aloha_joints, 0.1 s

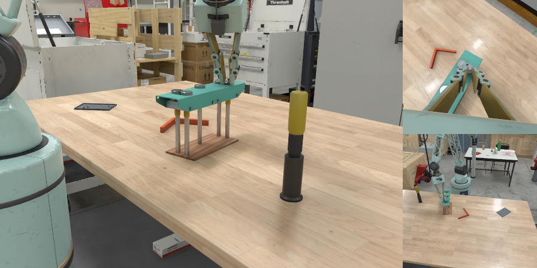R joints 51 16 134 63 27 -114, 508 -371 203, 48 5 -87, 10 -100 0, 16. Torso joints 6. Base. Camera -567 -690 371, 90 33 -30, 35 -94 0
[0.889, 0.286, 2.336, 1.106, 0.470, -1.983, 0.09, 0.006, 0.000, 0.000, 0.000]

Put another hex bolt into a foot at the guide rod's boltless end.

[0.889, 0.286, 2.336, 1.106, 0.470, -1.983, 0.09, 0.006, 0.000, 0.000, 0.000]
